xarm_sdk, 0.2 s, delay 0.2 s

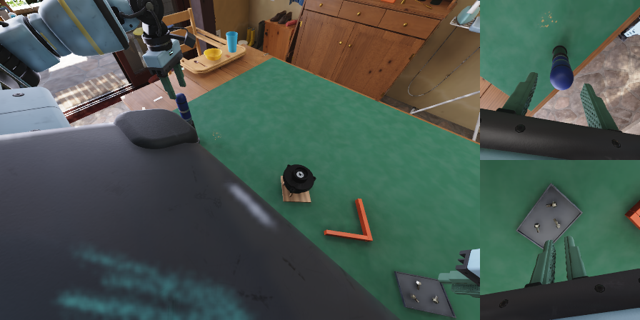R 481 -289 101, -1 1 -100, 3 100 1, 14. L 367 551 250, 3 -6 -100, -86 -51 0, 60. Head 45 55. Camera 152 51 569, 41 41 -82, 71 -71 0
right.set_servo_cartesian([481.2, -289.0, 100.8, 179.4, -0.4, 178.4])
right.set_gripper_position(111)
left.set_servo_cartesian([366.6, 550.7, 250.3, 180.0, -3.9, -59.6])
left.set_gripper_position(463)
head.move(44.9, 55.0)

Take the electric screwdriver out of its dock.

right.set_servo_cartesian([481.3, -302.5, 96.2, 179.4, -0.4, 179.9])
right.set_gripper_position(114)
left.set_servo_cartesian([366.7, 550.9, 250.7, 180.0, -3.9, -59.6])
